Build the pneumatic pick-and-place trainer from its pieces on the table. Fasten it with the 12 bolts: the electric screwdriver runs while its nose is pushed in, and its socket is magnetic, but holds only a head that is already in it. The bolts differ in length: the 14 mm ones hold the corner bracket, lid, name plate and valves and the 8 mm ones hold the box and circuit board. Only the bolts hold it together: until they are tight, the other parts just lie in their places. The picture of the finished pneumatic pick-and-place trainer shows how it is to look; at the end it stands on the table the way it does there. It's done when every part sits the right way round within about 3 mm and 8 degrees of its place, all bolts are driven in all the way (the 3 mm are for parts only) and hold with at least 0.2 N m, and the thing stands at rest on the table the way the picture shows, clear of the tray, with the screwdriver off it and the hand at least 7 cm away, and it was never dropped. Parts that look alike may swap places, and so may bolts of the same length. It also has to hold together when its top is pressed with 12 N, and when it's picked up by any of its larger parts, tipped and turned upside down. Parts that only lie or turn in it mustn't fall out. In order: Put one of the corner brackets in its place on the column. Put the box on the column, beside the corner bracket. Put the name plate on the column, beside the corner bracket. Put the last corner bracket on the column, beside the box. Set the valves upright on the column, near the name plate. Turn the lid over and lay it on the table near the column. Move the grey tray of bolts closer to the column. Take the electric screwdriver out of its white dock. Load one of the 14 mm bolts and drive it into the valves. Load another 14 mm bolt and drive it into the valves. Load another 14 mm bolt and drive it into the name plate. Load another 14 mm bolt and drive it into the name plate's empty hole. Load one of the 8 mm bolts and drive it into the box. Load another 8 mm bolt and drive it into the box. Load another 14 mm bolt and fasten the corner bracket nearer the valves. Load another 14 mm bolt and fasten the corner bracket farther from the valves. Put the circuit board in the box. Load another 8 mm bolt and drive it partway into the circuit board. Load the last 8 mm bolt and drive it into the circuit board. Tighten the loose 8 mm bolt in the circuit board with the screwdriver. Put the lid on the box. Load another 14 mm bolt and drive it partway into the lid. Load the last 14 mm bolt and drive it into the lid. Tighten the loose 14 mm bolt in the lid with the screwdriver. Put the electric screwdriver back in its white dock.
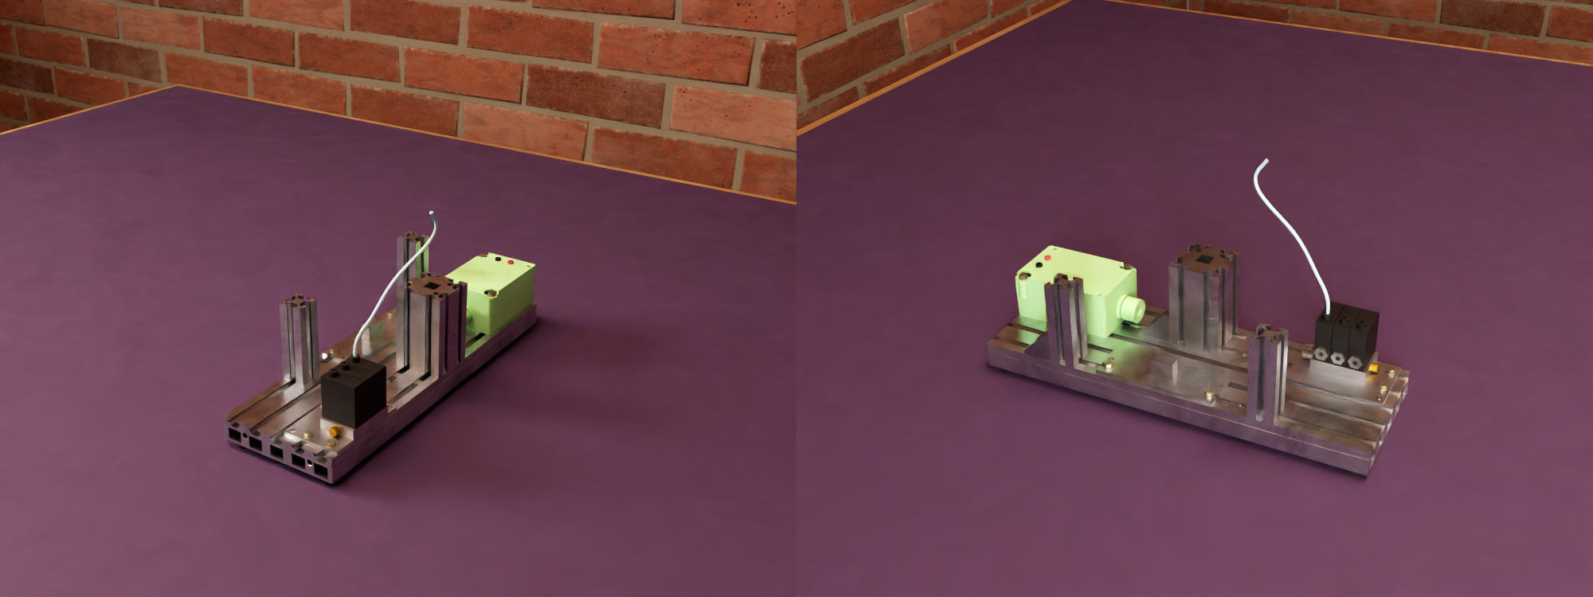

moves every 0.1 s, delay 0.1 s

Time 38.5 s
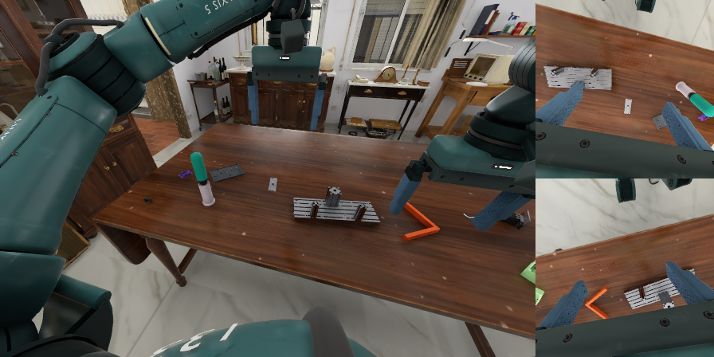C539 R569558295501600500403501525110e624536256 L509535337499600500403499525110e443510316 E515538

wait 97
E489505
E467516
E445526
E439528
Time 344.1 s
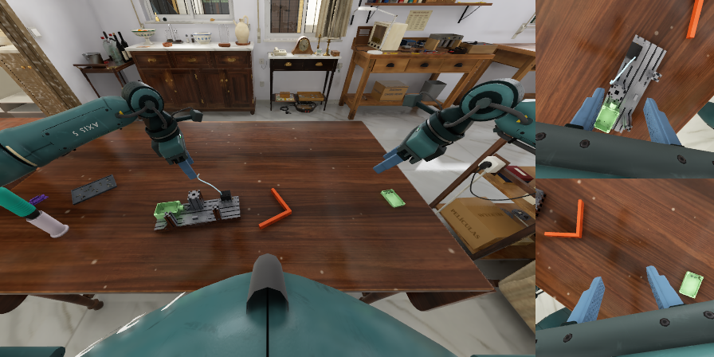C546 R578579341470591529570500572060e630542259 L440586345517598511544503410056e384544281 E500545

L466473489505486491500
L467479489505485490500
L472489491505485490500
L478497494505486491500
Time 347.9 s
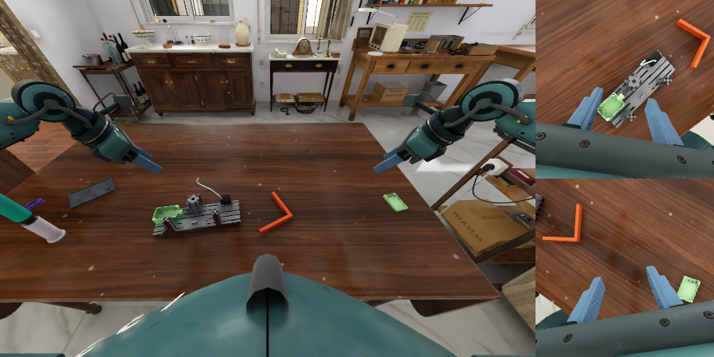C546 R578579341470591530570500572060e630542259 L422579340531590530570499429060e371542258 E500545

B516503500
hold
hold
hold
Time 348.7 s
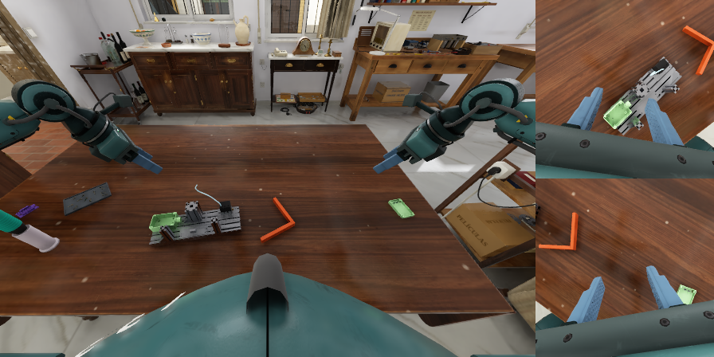C546 R578579341470591529570500572060e630542259 L422579340531590530570499429060e371542258 E500545

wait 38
R501501500500501500505
R503503501499504500500
R506506501498508501500
R511511502497513501500
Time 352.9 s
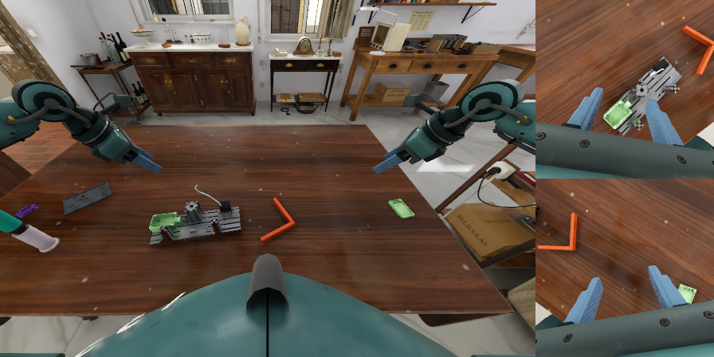C546 R579580341471591530572501569065e630542259 L422579340531590530570499429060e371542258 E500545

R517516502495519502505
R521520503494525502500
R523522503494528502504
R524522504494528502500
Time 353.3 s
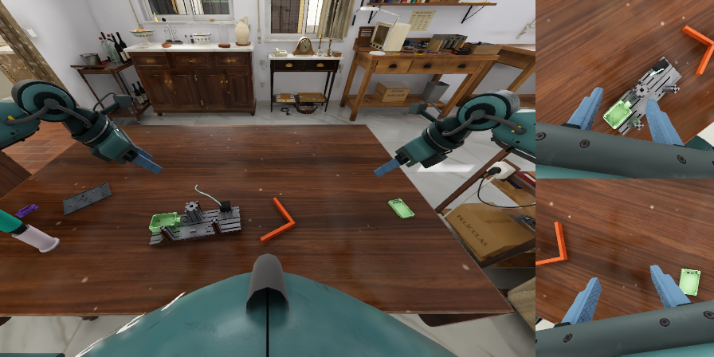C546 R586587342477592531589507544073e631543257 L422579340531590530570499429060e371542258 E500545

R525523504493528503505
R524522504493527503500
R523523503493528502505
R523522503494528502500
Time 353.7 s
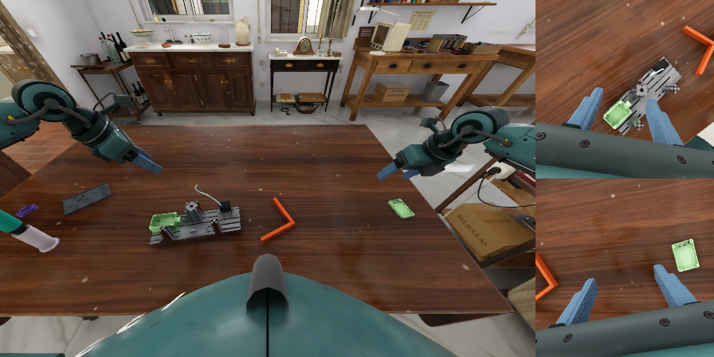C546 R597596343486595529599513504083e631545257 L422579340531590530570499429060e371542258 E500545

R523522502494528502504
R524522502493528502500
R523523502493528502503
R523523503493528502500
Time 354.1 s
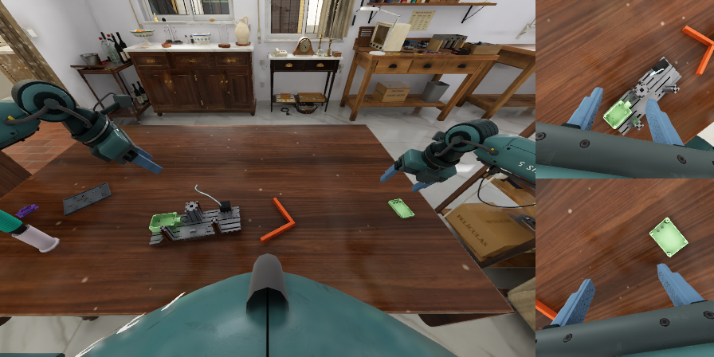C546 R605604344493597525593515468088e630547259 L422579340531590530570499429060e371542258 E500545

R523523503494528502500
R523523502494528502500e495504511
R523523501493528502500
R522521502493528502500
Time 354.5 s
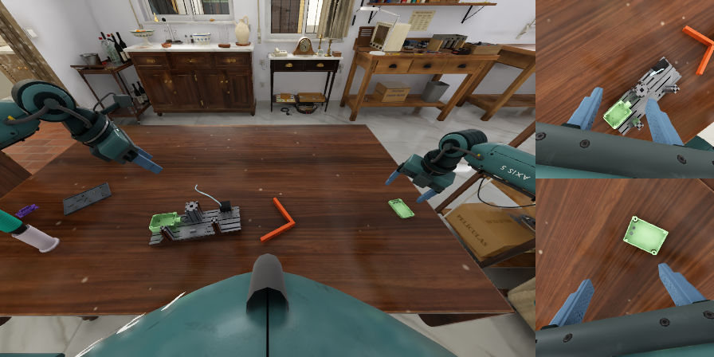C546 R616615345499599516568512428091e627550264 L422579340531590530570499429060e371542258 E500545

R521522502494527502500
R520524502494525502500
R517525502495522502500
R512523502496516501500
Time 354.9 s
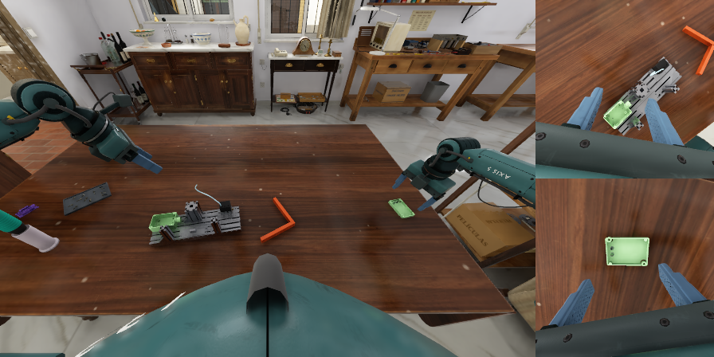C546 R625625346500600506536506407091e623554270 L422579340531590530570499429060e371542258 E500545

R508520501498510500500
R504516500499505500500
R502510500
R501505501
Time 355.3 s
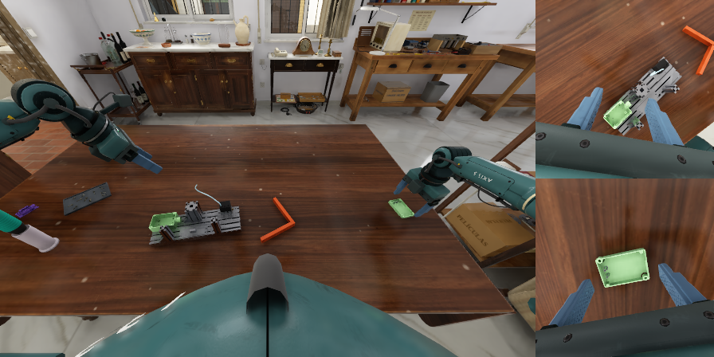C546 R627632346499600503523503403091e621557273 L422579340531590530570499429060e371542258 E500545

hold
R499500500
hold
hold
